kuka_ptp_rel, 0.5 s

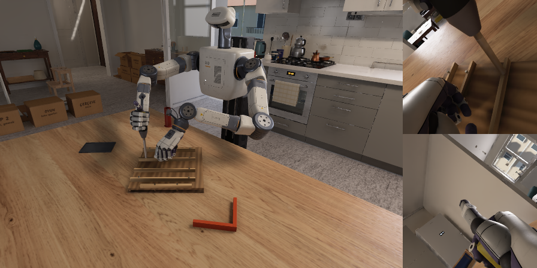R joints 82 5 -114 57 -95 -45 -86, 665 177 234, -15 97 17, 95 9 29, 0, tips 67 94 80, 21 37 79, 5 37 78, -11 36 77, -29 45 75. L joints 45 37 -45 97 32 -77 40, 629 210 41, 0 0 -100, -100 0 0, 3, tips 17 -34 106, 18 -60 108, 6 -43 75, -10 -40 66, -21 -39 59. Torso joints 607. Base. Camera 1118 904 564, -64 -64 -43, -71 70 1

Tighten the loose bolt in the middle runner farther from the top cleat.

R: PTP_REL {A1 -0.15, A2 -0.03, A3 0.01, A4 0.02, A5 0.01, A6 -0.05, A7 -0.15}
R: SET_middle({middle_x -0.1, middle_y -0.6, middle_z -1.0})
L: GRIP(2.9)
